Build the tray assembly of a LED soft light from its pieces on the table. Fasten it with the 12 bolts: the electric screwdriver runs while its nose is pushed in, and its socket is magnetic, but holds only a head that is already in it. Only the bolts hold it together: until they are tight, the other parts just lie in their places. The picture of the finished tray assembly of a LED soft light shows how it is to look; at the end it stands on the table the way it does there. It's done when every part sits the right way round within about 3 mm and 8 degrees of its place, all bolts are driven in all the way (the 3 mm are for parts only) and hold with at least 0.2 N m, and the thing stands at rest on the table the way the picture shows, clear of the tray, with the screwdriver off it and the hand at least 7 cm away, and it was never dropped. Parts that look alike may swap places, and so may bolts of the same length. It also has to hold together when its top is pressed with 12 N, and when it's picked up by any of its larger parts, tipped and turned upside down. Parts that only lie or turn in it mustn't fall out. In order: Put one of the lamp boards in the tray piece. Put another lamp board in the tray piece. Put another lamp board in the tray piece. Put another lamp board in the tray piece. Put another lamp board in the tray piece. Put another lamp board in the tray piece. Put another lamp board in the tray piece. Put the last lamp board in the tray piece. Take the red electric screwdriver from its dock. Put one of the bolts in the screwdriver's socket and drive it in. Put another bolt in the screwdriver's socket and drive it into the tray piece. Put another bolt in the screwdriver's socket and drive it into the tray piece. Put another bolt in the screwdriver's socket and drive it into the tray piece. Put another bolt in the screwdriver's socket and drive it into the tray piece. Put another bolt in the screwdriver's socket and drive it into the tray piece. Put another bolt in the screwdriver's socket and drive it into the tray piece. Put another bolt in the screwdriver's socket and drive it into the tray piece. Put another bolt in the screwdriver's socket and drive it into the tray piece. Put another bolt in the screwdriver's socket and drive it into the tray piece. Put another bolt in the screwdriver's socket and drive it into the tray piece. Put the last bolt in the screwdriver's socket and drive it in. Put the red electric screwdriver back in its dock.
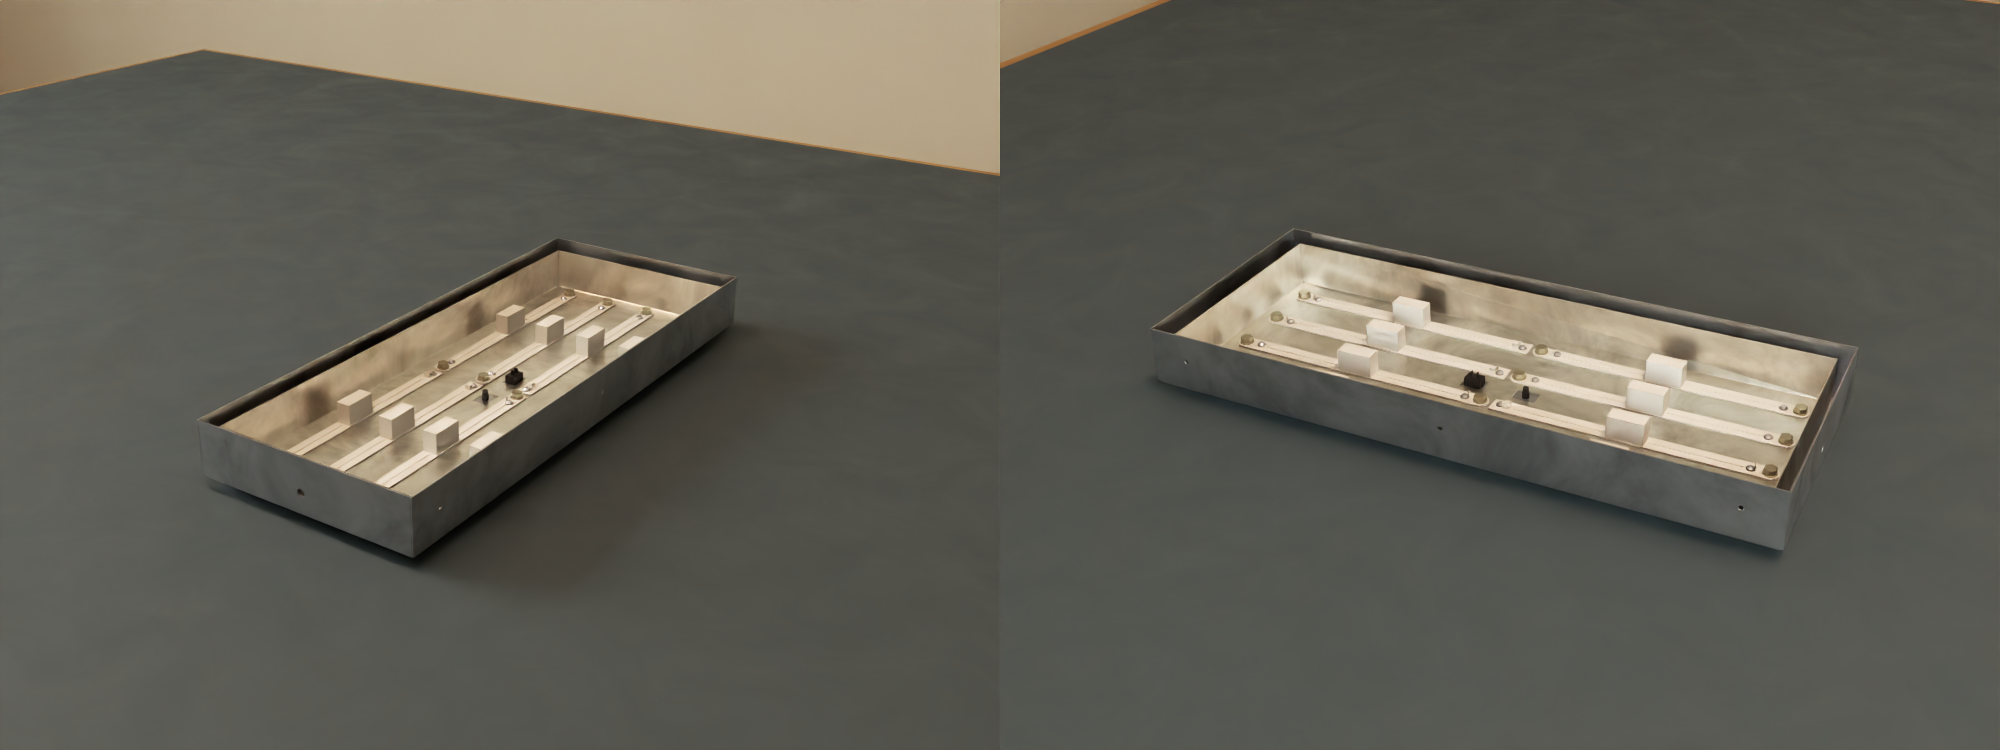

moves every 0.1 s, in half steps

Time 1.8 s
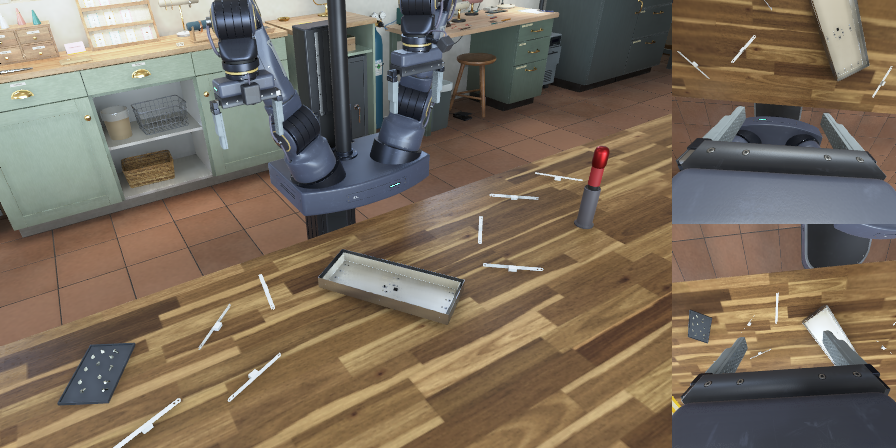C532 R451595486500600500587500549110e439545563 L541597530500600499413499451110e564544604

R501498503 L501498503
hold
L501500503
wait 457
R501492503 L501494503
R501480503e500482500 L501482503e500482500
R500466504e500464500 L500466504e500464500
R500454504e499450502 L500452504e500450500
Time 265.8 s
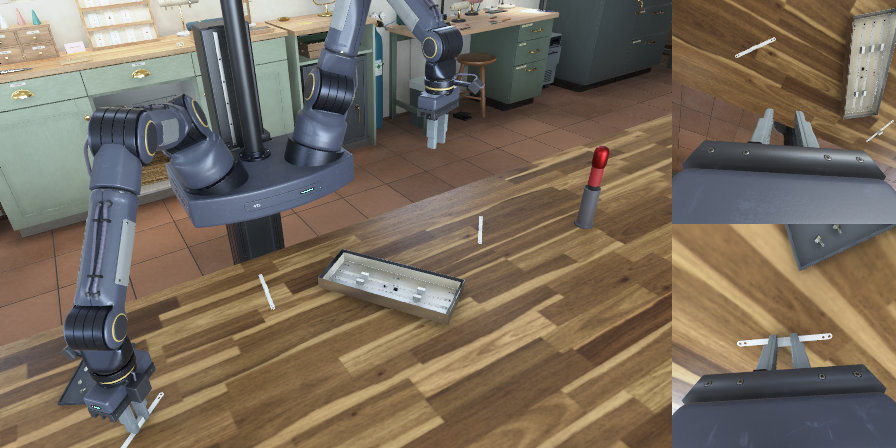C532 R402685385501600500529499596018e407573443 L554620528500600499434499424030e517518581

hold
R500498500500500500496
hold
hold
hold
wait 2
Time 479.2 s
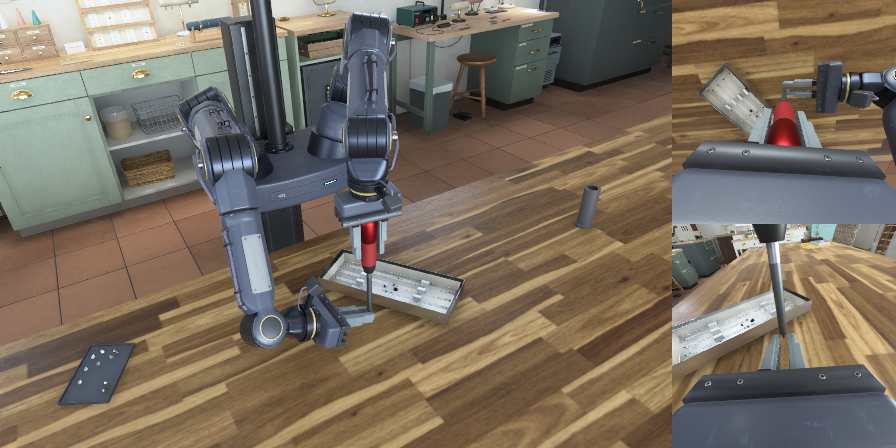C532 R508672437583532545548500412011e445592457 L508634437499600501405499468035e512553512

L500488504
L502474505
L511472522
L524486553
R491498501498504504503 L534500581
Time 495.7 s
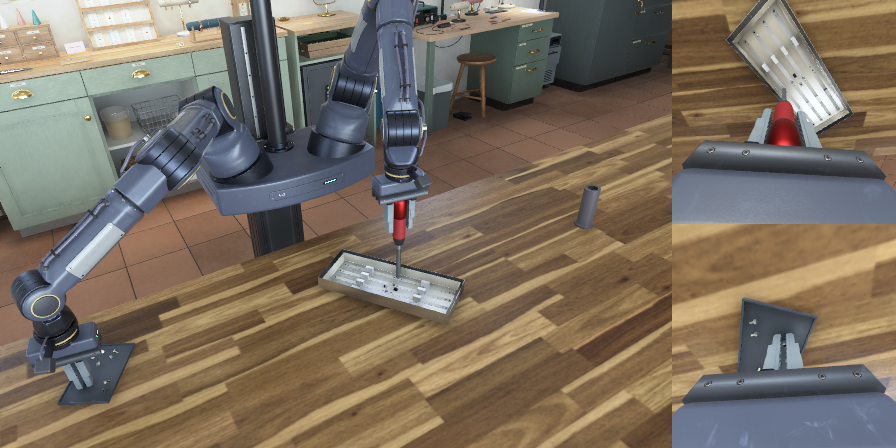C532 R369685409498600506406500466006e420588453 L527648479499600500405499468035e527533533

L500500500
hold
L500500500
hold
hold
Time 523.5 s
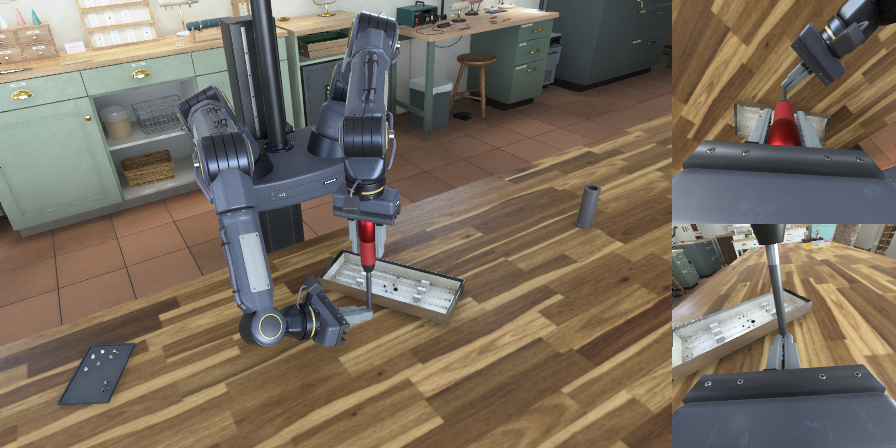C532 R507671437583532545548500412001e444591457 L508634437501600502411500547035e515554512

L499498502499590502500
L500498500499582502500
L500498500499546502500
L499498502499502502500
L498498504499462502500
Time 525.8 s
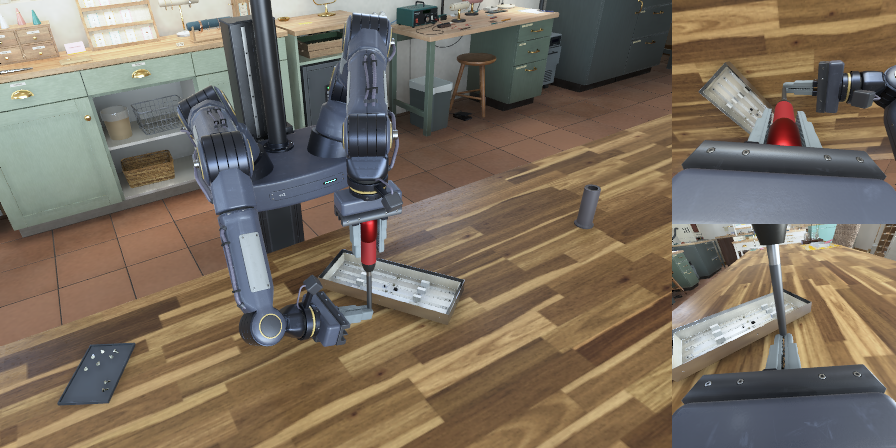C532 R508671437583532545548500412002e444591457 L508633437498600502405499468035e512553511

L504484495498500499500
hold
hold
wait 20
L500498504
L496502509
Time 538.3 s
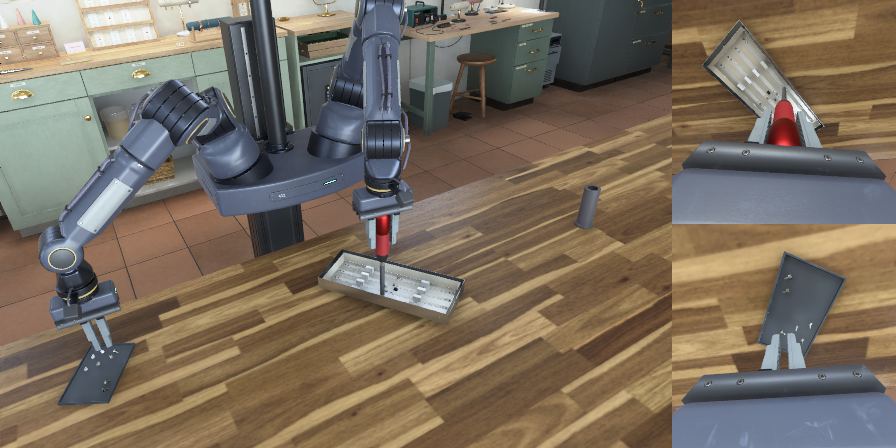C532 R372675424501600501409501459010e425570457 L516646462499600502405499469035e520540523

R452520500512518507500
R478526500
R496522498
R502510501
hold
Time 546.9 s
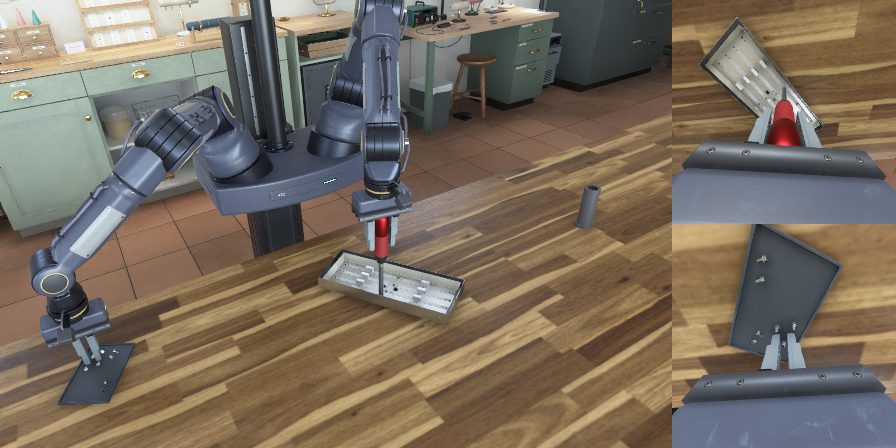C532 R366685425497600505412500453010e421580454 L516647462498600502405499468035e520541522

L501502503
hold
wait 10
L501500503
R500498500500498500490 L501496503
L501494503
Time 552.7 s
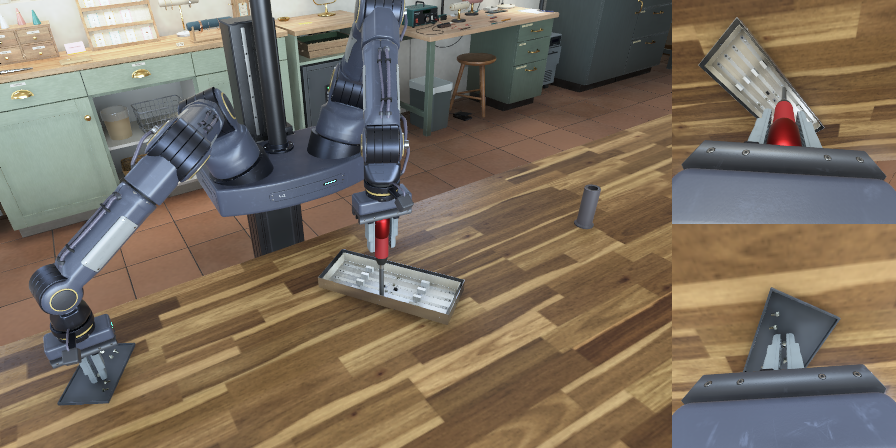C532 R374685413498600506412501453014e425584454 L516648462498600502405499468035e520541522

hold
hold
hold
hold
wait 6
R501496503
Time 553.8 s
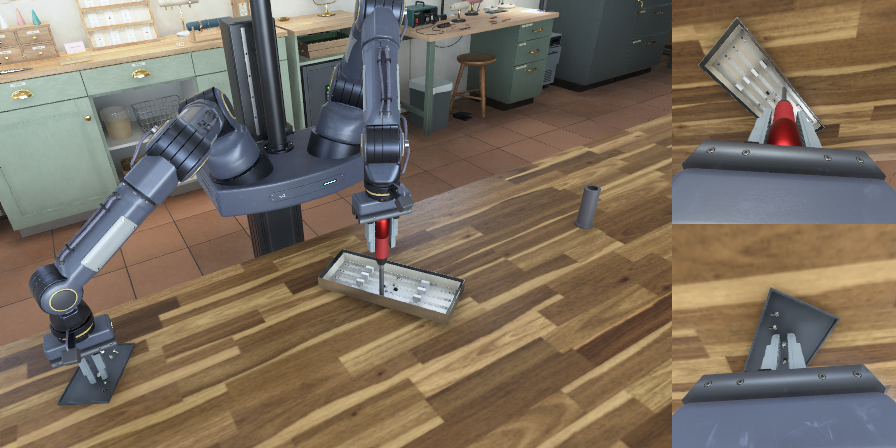C532 R374685413497600506412500453010e425584454 L516648462498600502405499468035e520541522

R501488503
R500482504500500500503
R495480511500500500503
R493484517500500500503
R492490519500500500503
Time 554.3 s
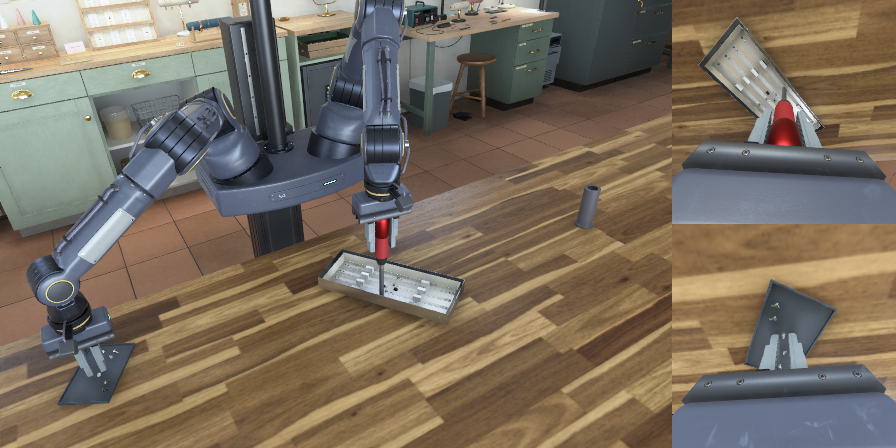C532 R373681414498600506412501453013e425581454 L516648462498600502405499468035e520541522

R493492517500500500495
R495494511
hold
R501498503499500502504
hold
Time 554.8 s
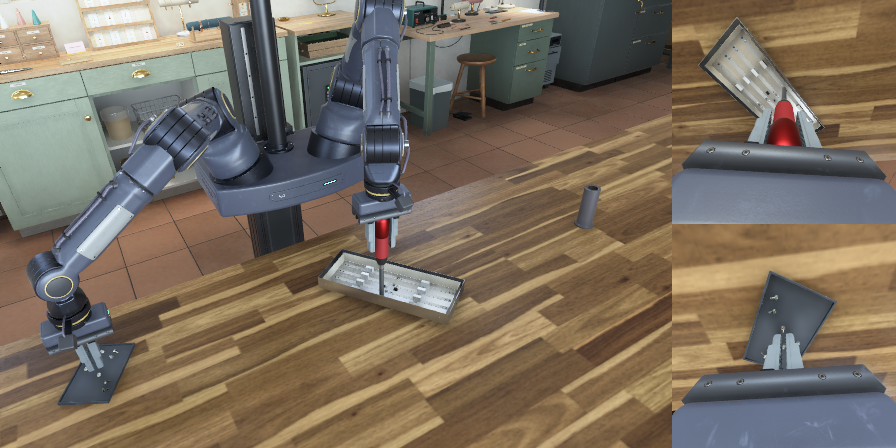C532 R372681416497600506412500453006e425580454 L516648462498600502405499468035e520541522

hold
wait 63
R501500503500506500500 L501502503
R503506503500516500500 L502506501
R503510503500522500500 L499510502
R502512501498522499500 L499512502
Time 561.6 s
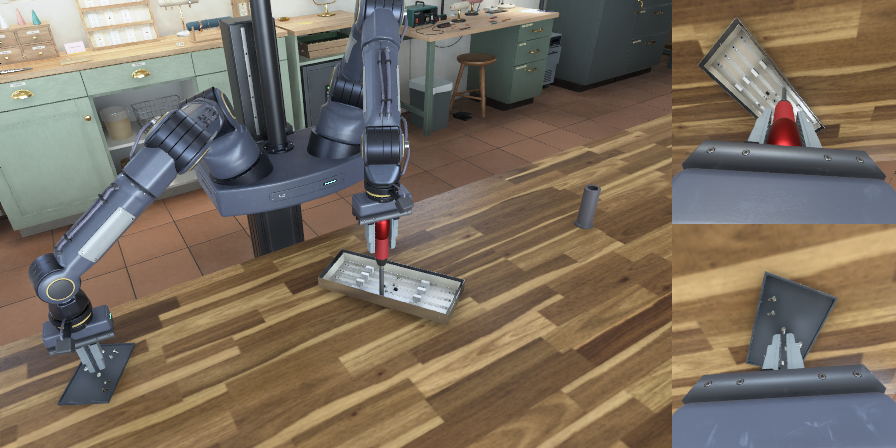C532 R373682417498600506408500462007e425581454 L516649462498600502405499468035e520542522

R499510502498514499500e502518496
R500510504500506500500 L501508503
R501508503 L501510503
R502504501
R501502503
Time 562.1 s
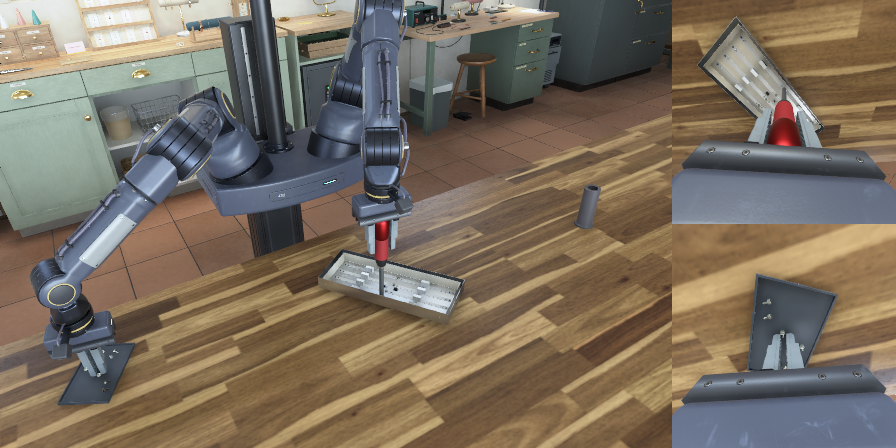C532 R373685417498600506405500468007e426584454 L516649462499600502405499468035e520542521

R501502503
L499510502
hold
hold
hold
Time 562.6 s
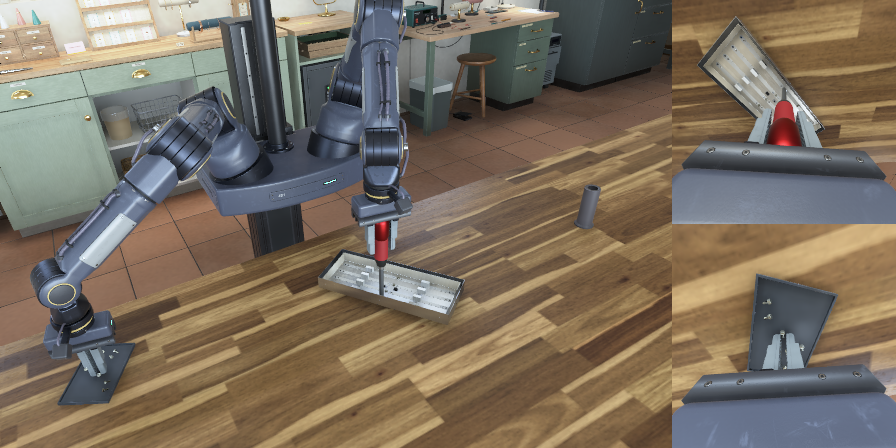C532 R373685417498600506405500468007e425584454 L516649462499600502405500468035e519542521

hold
L499510502
hold
hold
L501510503
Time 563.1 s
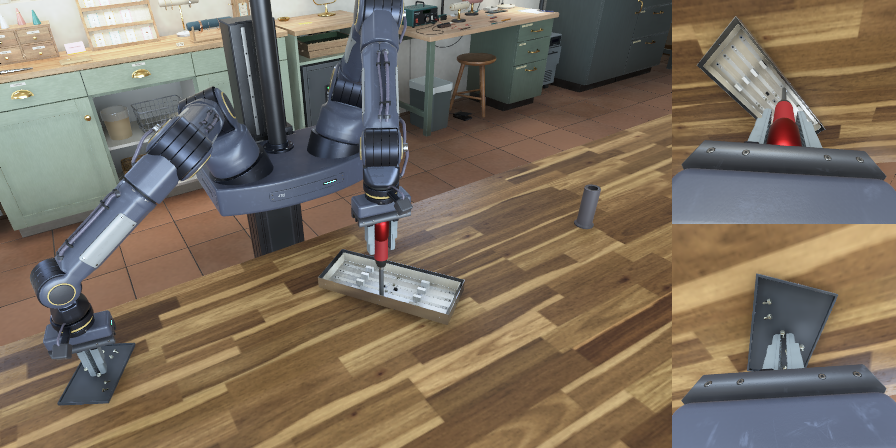C532 R373685417498600506405500468007e425584454 L516650462499600502405500468035e519542521

hold
hold
hold
hold
hold
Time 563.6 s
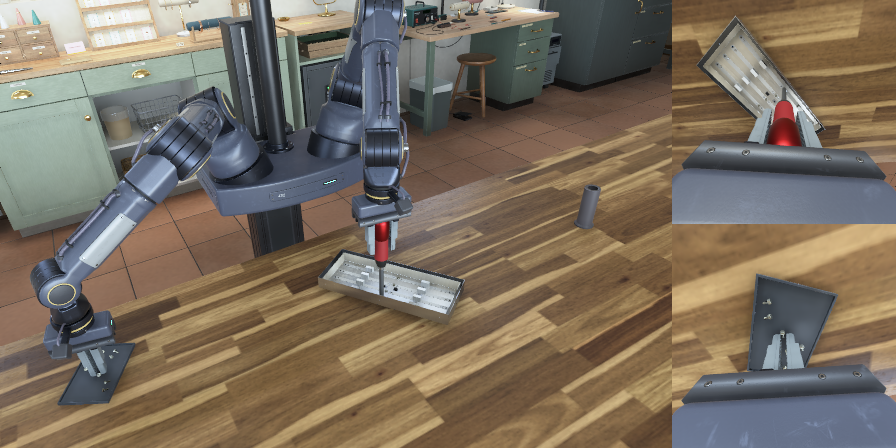C532 R373685417498600506405500468007e425584454 L516650462499600502405500468035e519542521

hold
hold
hold
hold
hold
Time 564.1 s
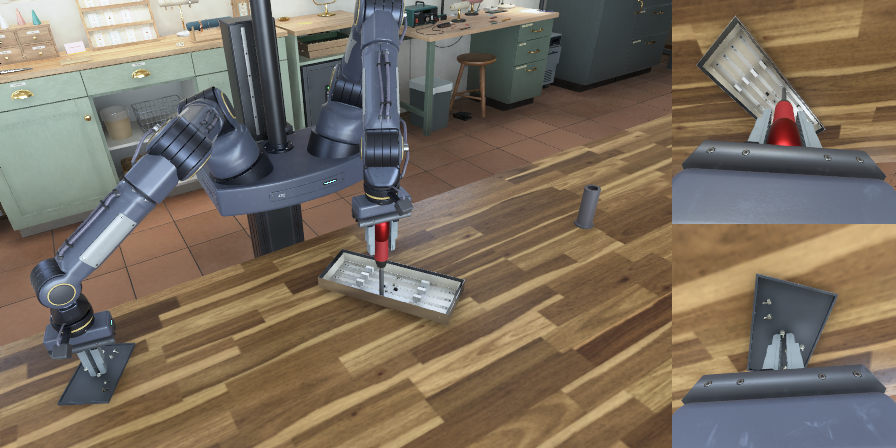C532 R373685417498600506405500468007e425584454 L516650462499600502405499468035e519543521

hold
hold
hold
hold
L499508502
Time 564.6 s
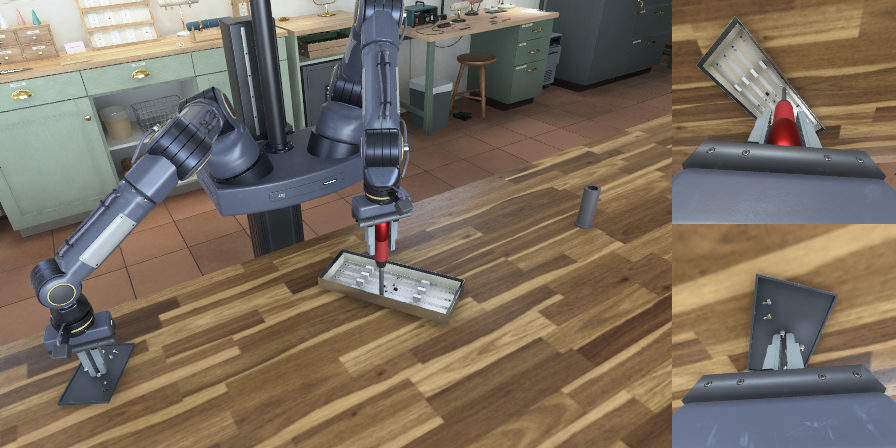C532 R373685417498600506405500468007e425584454 L516650462499600502405500468035e519542521

hold
hold
hold
hold
L501508503
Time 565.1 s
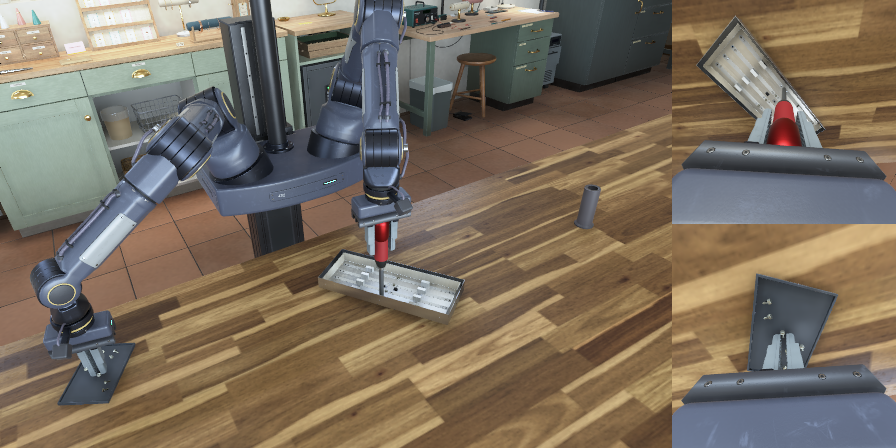C532 R373685417498600506405500468007e425584454 L516650462499600502405500468035e519543521

hold
L498504504
L498496504
L497494503
hold
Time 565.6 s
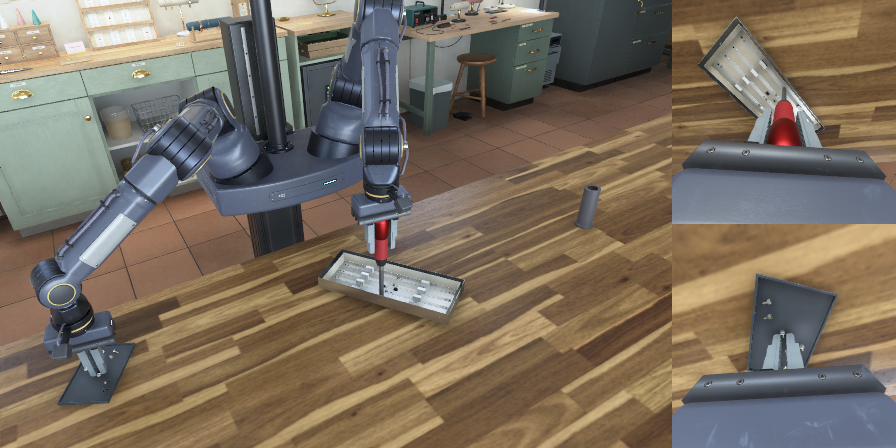C532 R373685417498600506405500468007e425584454 L516649462499600502405500468035e519542521

hold
hold
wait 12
R504500502500500500493
hold
hold
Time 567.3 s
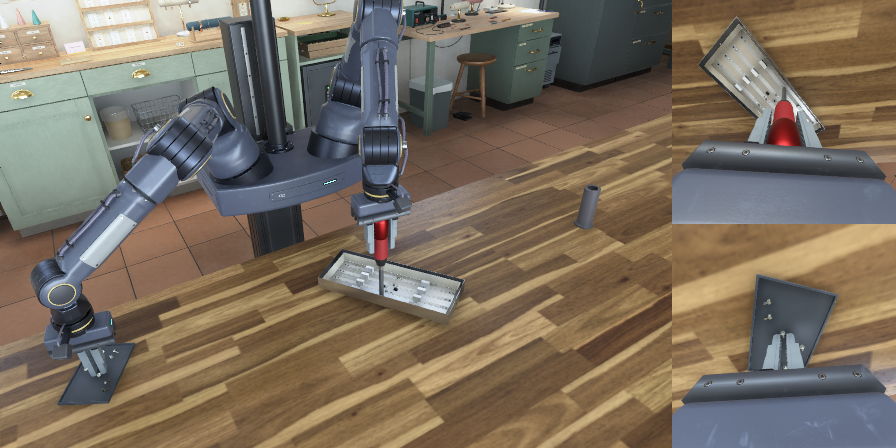C532 R373685417498600506405500468007e426584454 L516649462499600502405500468035e519542521

hold
hold
hold
hold
hold
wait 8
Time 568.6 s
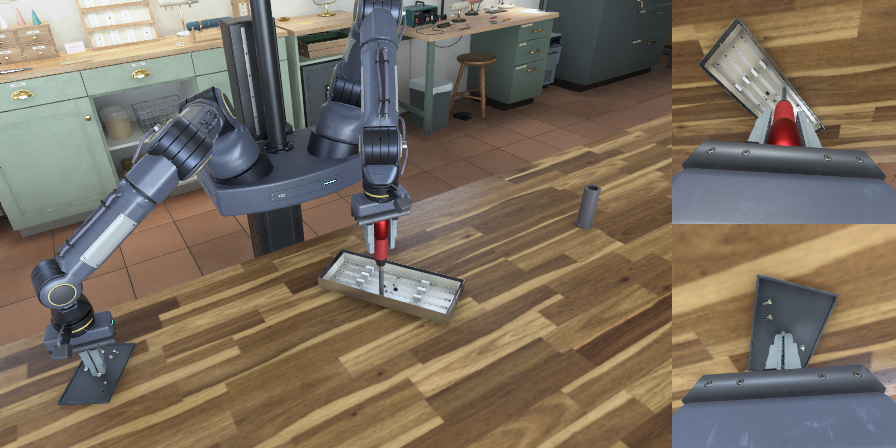C532 R373685416498600506405500468002e426584454 L516649462499600502405500468035e519542521

hold
hold
R503490503
R504470506498498499500
R525462508493490497500
R561472510486478492500
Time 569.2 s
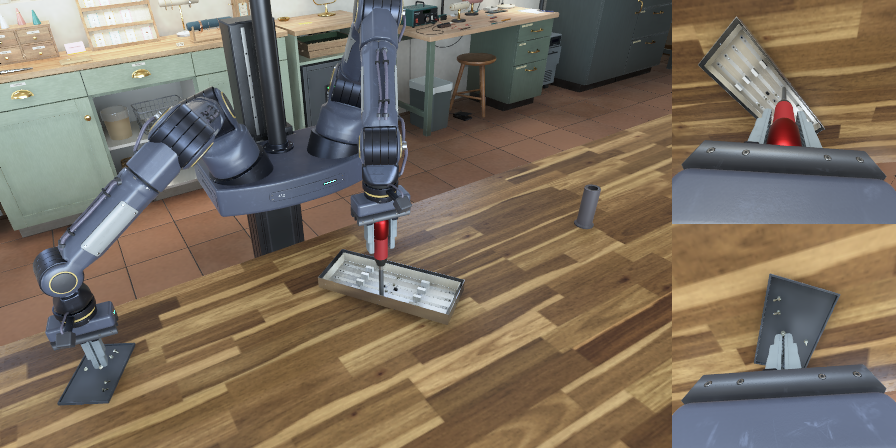C532 R377680417500600502407500463002e427579455 L516649462499600502405500468035e519542521

R592484513479466489500
R605488517474460485500e525426529
R614488518473458482500
R617488520476458479500
R620486518477456478500 L504502502502500505500
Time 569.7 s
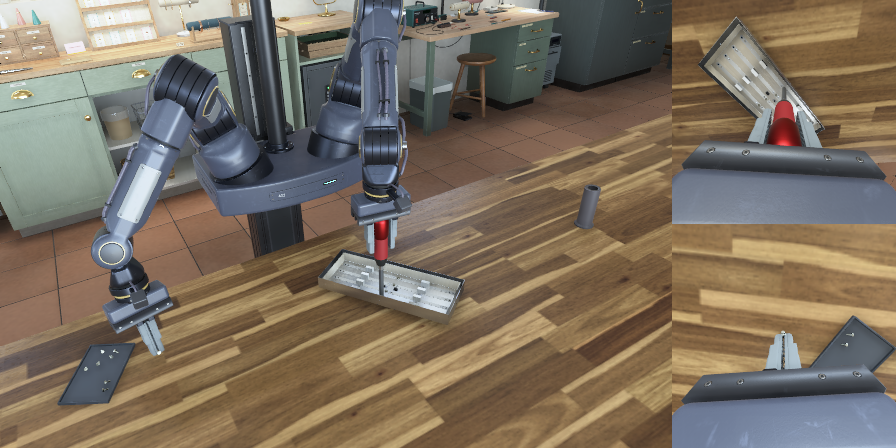C532 R406677422518597483427501432002e431560462 L516649462499600502405500468035e519542521

R616484517477456476500e482460518 L510500497506500511500
R616484517478456474500 L521502491509500521500
R618488518481456473500 L532504489513500527500
R618490518483456472500e493502497 L536508485516500530500
R618490518487456469500 L535510484514500529500
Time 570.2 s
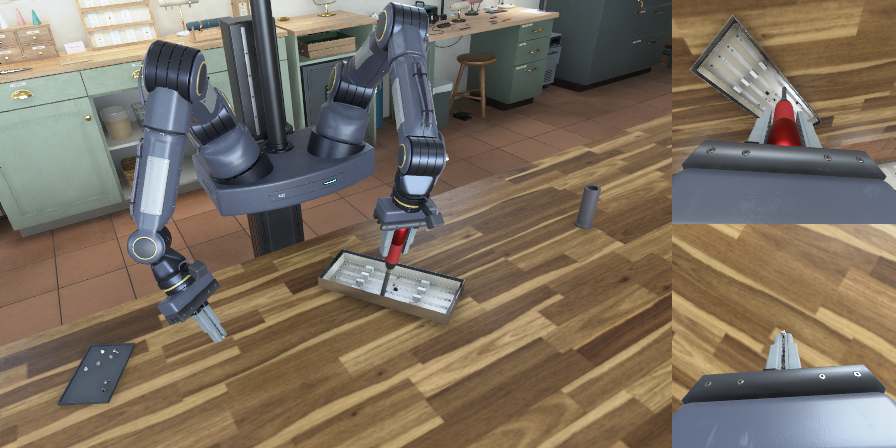C532 R437674426549585480460501408002e427553465 L523650458477596514407483467035e531551518

R616490517489458468500 L529510486511500526500
R615490514491458468500 L523508490509500521500
R615492514493458469500e518538483 L516502493505500513500
R611494515496460468500 L508496497501498507500
R614494516498458467500 L503484499
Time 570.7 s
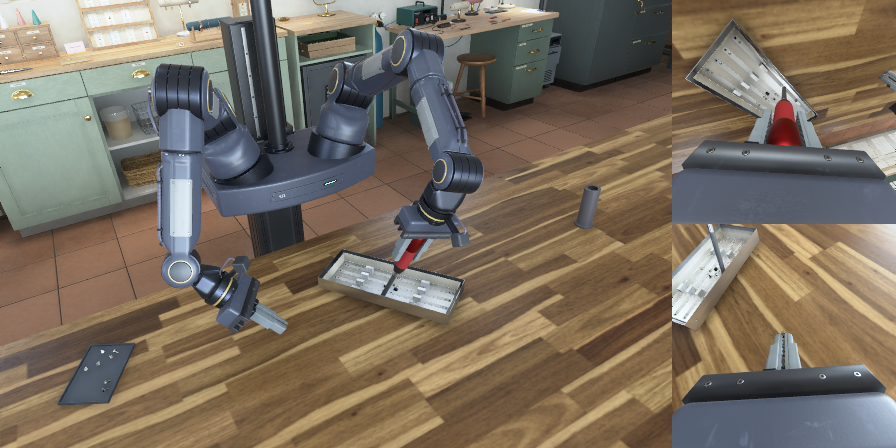C532 R468672430576565500498501400002e430561462 L528651456464591520410472465035e538563514

R615494519502458468500 L499468502
R617496520504460469500e540566482 L492452499496500494500
R617496520506462470500 L481440488495500487500
R609498518505462472500 L468438468490500481500
R601502517507464473500 L451448450487500473500
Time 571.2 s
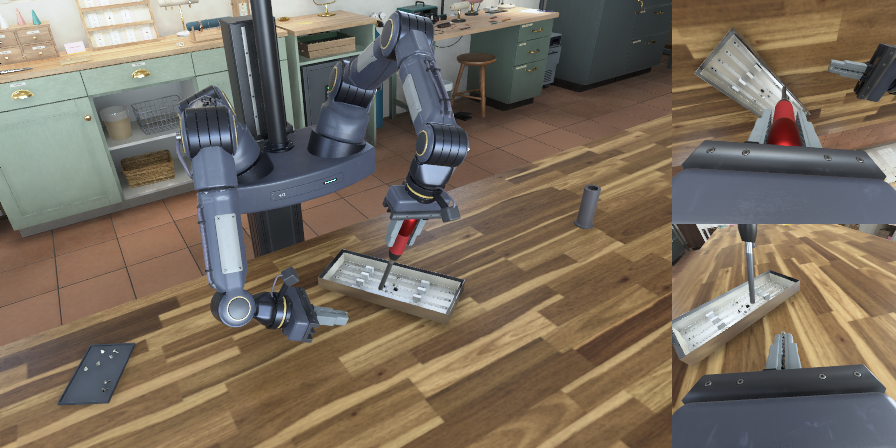C532 R498672435585542533536501407002e439579457 L523638451474595514408480466035e533555515

R582500516507470477500 L441454439484502470500
R553498513506482485500 L440456441484502470500
R531496508504490491500 L446460448485500474500
R511498505 L461476463489500480500
L477494478492500488500
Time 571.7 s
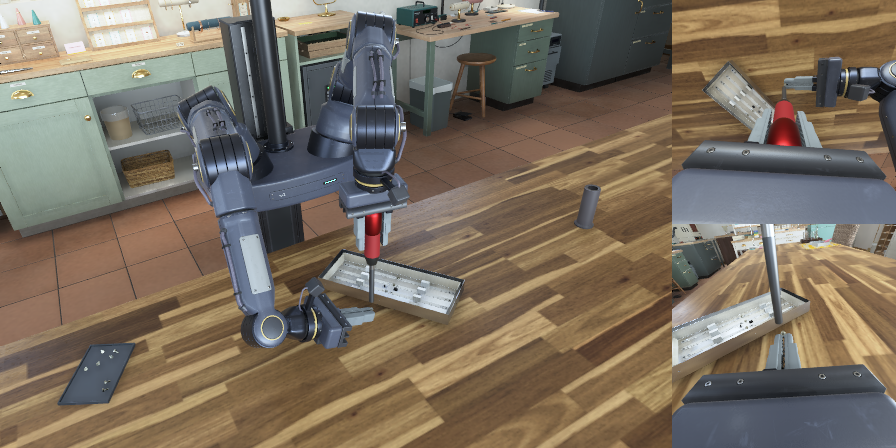C532 R508672436583532545547500412002e443592457 L509630437497600503405498469035e514553512

L490508492
L497510501
hold
L500498504
hold
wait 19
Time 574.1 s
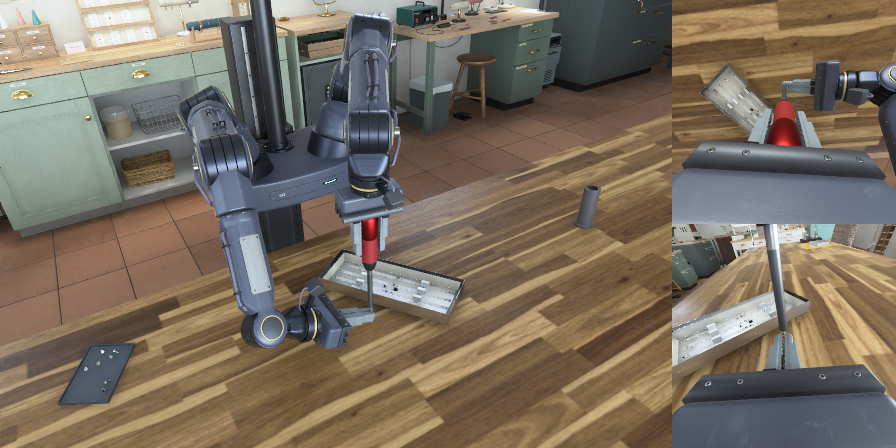C532 R508672436583532545547500412002e443592457 L508632436498600502405499468035e513554511

L501500503501500498500
L503504503
L502506505
hold
L500500504
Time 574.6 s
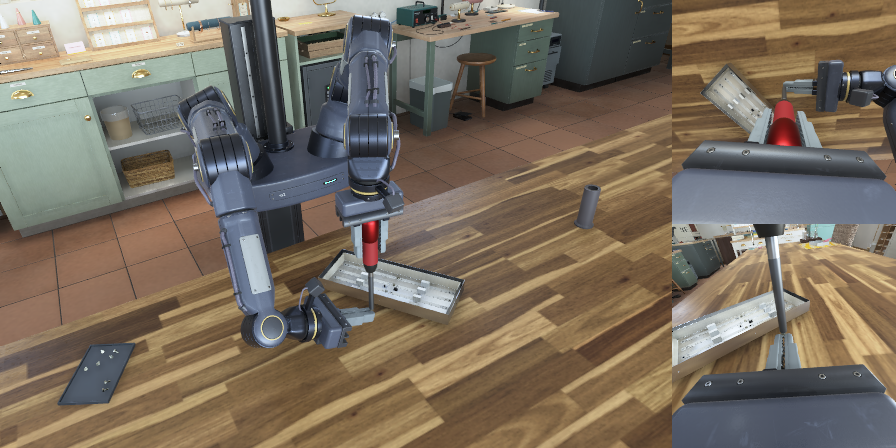C532 R508672436583532545547500412002e443592457 L509633437499600502405500468035e513554511

L501500503
L501500503500506500500
L502500501500518500500
L501500503500538500500
L500500504500560500500
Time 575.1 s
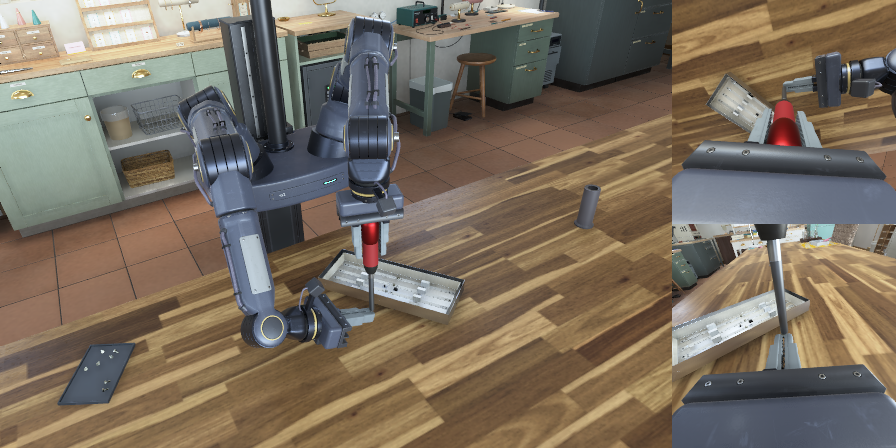C532 R508672436583532545547500412002e443592457 L509634436499600503401500488035e513555510

L500500504500576500500
L500500504502588501500
L502500505502592501500
L500500504500594500500
L498500504500590500500
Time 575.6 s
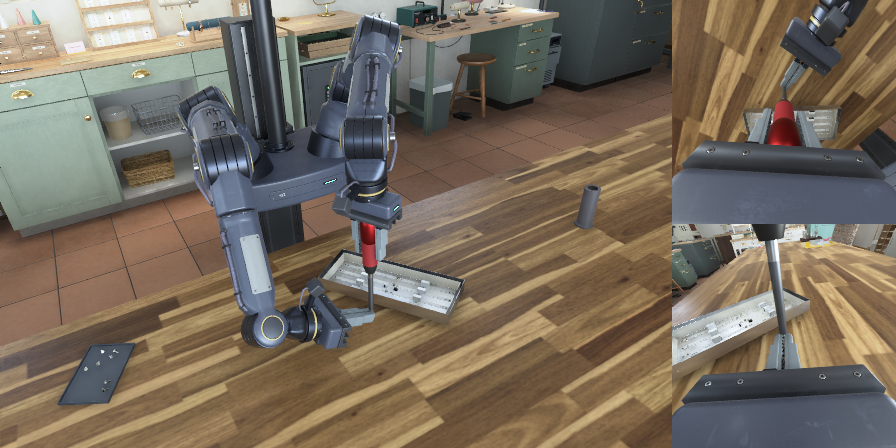C532 R508672437583532545547500412001e444592457 L509634436502600502424500565035e516555511

L499500502500588500500
L502500501499556502500
L504500502499510502500
L501500503500468500500
L498500504501442498500
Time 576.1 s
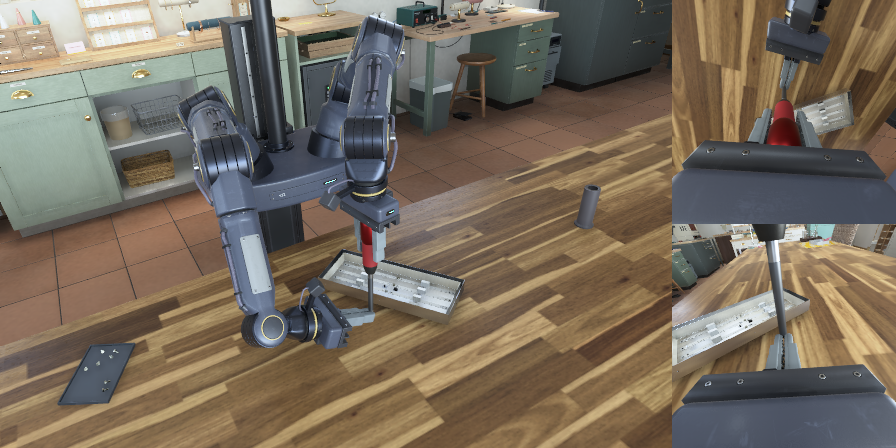C532 R508672436583532545547500412002e444592457 L509634436501600503436499576035e518556511

L498500504500424500500
L498500504500412500500
L499500502500408500500
L498500504500408500500
L498500504498410499500
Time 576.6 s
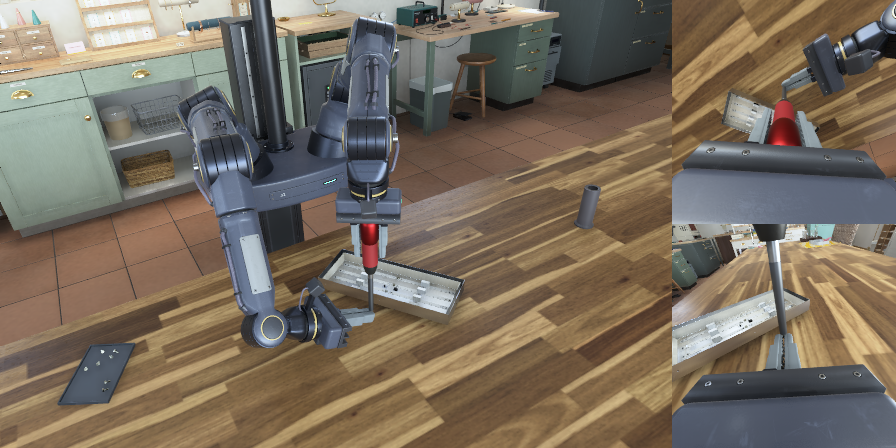C532 R508672436583532545547500412001e443592457 L509634436500600503400499505035e514556510

L498500504498414499500
L500498504500434500500
L500498504500470500500
L500496504
R499496502
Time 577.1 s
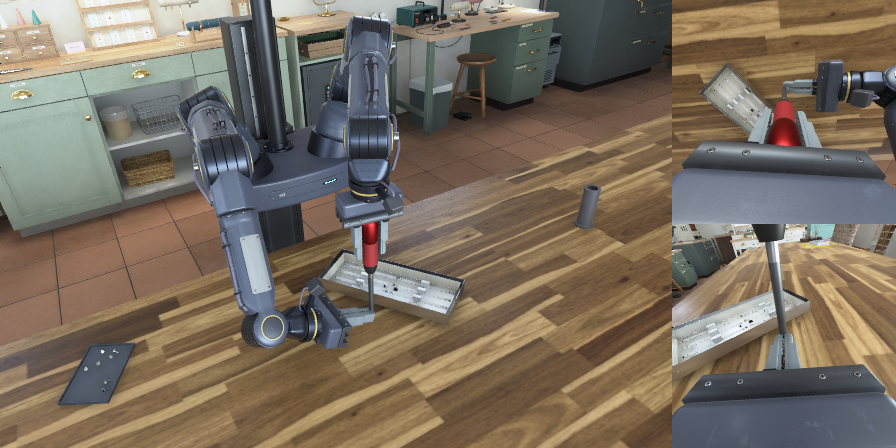C532 R508672437583532545547500412002e444592457 L509634437499600503405500468035e513555511

hold
L501498503
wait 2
L500492504
L500488504
L503486499
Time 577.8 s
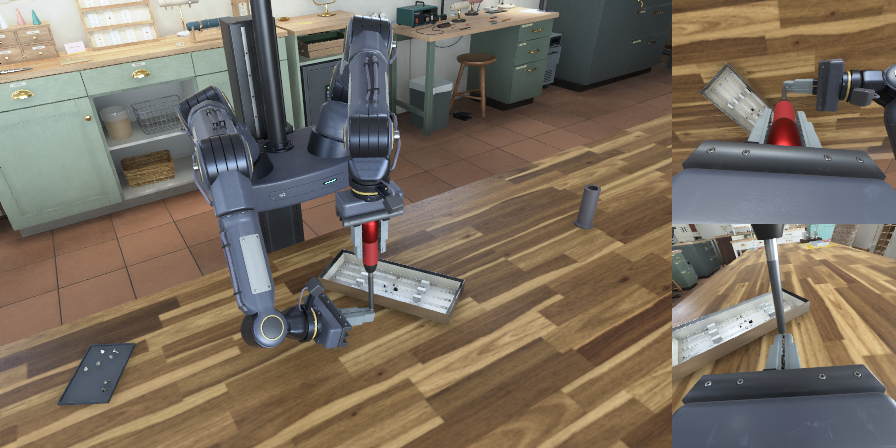C532 R508671436583532545547500412002e443592457 L509633437499600503405500469035e513554511

L504488495
hold
hold
hold
hold
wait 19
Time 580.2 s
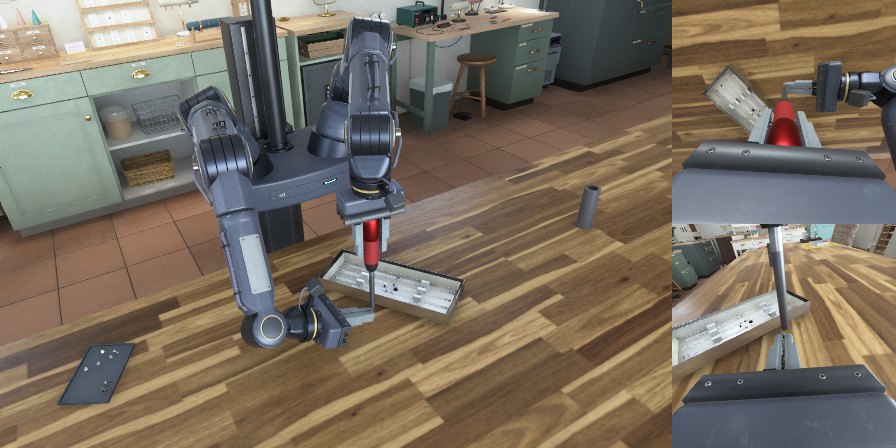C532 R508672436583532545547500412002e443592457 L509632436499600503405500469035e513555510

L500500506
L499504508
L498504506
L498502504
L498502504
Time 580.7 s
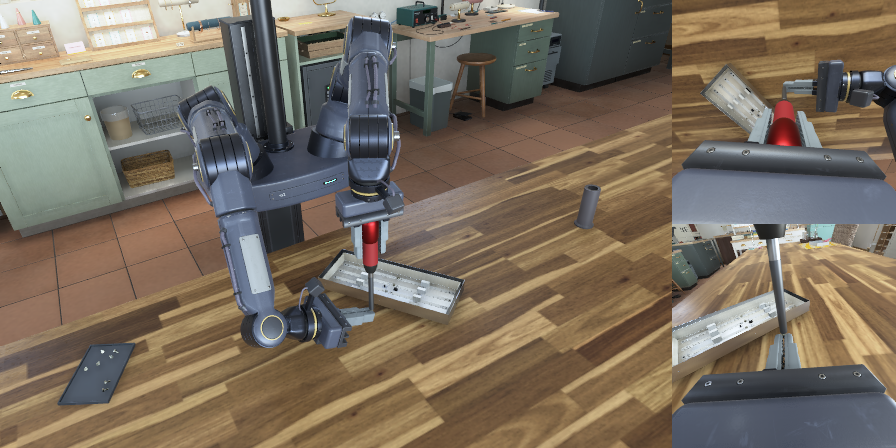C532 R508672436583532545547500412002e443592457 L509634436499600503405500469035e513555510

L500500504500504500500
L500500504500514500500
L501500503500530500500
L503500503500552500500
L503498503500572500500
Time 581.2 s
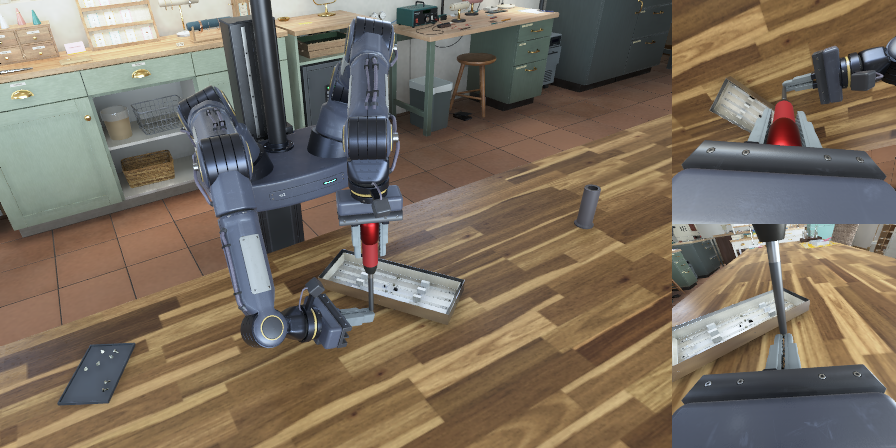C532 R508672436583532545547500412002e443592457 L509634437499600503400500498035e513555510

L502498505500584500500
L501498503499590502500
L499498502499594502500
L499496502500590500500
L500496500500588500500
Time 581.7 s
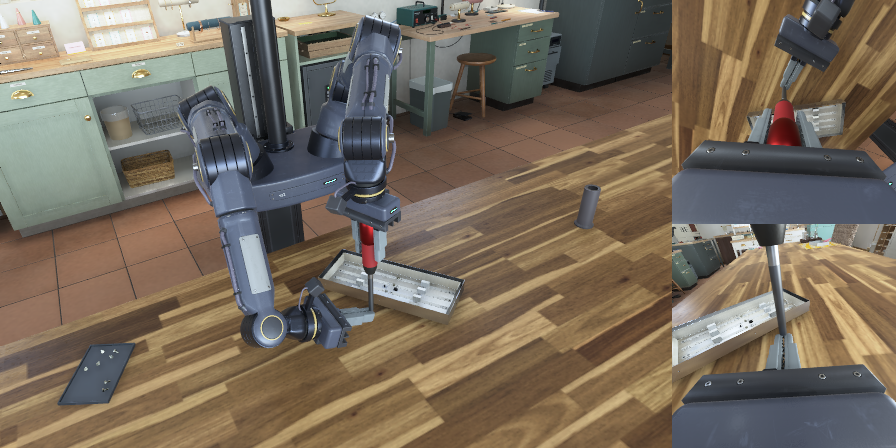C532 R508672436583532545547500412002e443592457 L509634436502600503432500573035e516556510

L501496498499570502500
L502496501499524502500
L501496503497480501500
L500496504497448501500
L500496504497430501500
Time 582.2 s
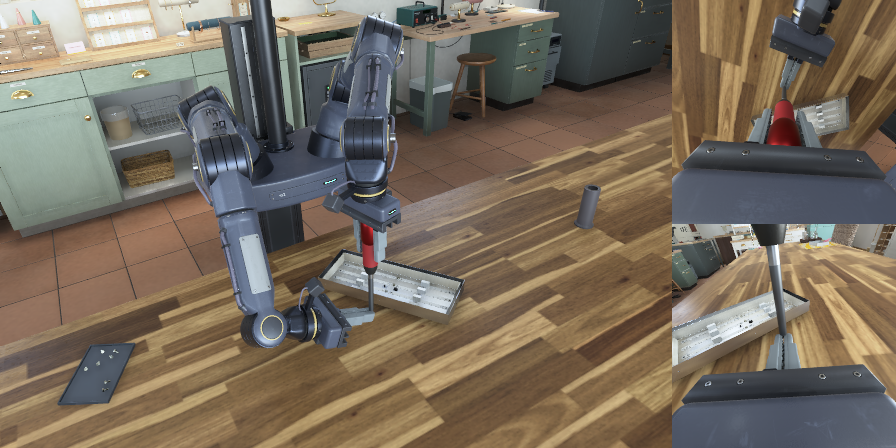C532 R508672436583532545547500412001e443592457 L510634436501600503429499570035e517556511

L498496504500416500500
L498496504500408500500
L498498504498410499500
L498496504498412499500
L499496502500412500500
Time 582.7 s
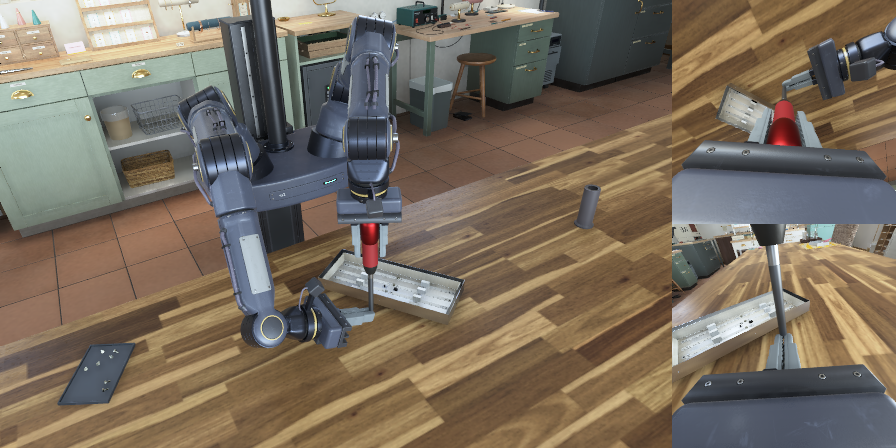C532 R508672436583532545547500412001e443592457 L509634437499600503400499495035e514555511

L499496502500424500500
L499494502500460500500
L501492503
L501494503498498499500
L501494503
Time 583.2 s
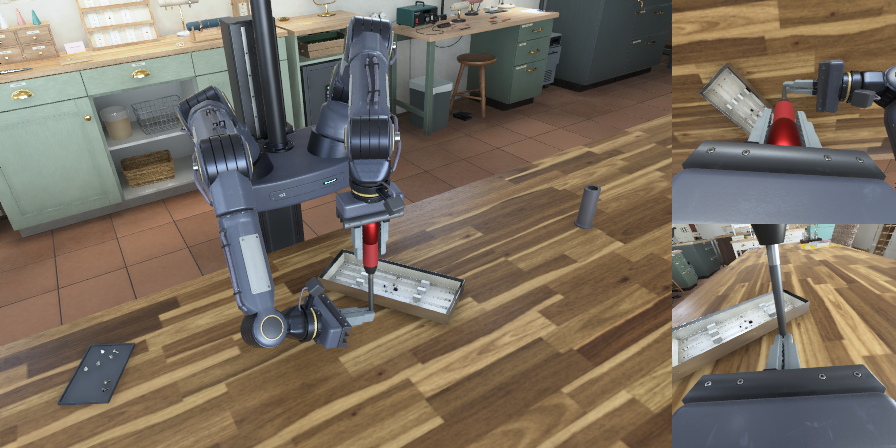C532 R508671436584532545547500412001e443592457 L509634437498600503405499468035e513555510

hold
hold
hold
L501496503
L501498503
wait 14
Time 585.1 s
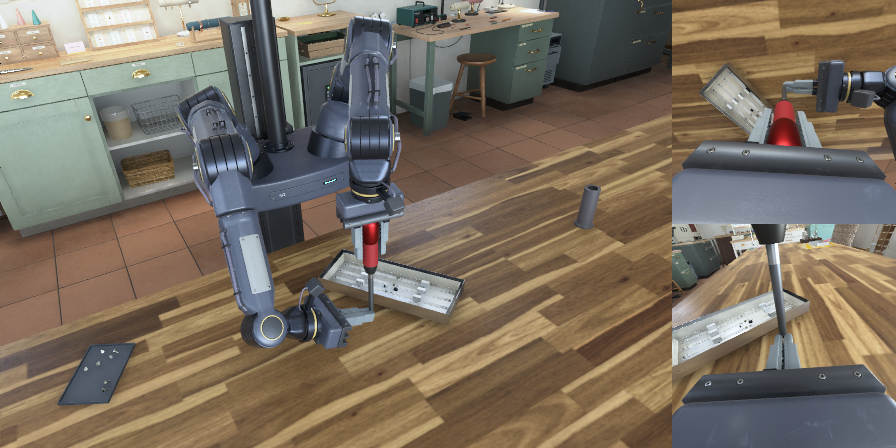C532 R508672436583532545547500412001e443592457 L509634437498600503405499468035e513555510

hold
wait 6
L501500503
R500498504498498499514
R500498504498498499509
R501498503500500500500
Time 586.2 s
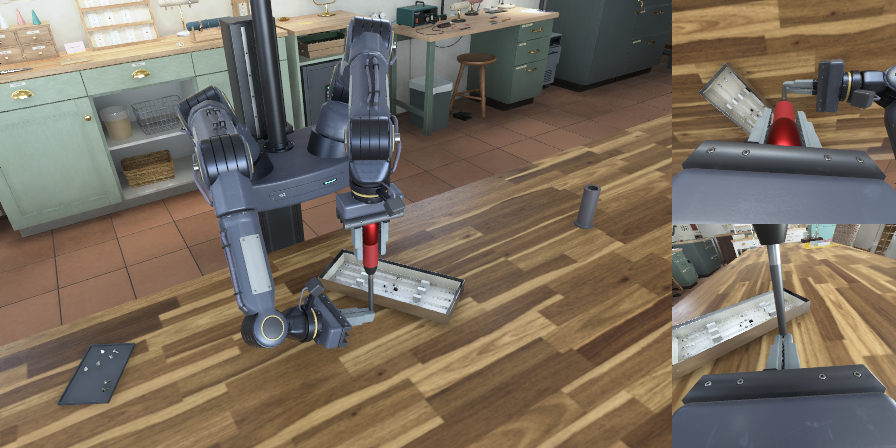C532 R508672437583532545548500412001e443592457 L509634437498600503405499468035e513555510

hold
hold
hold
L500488504
L499474508
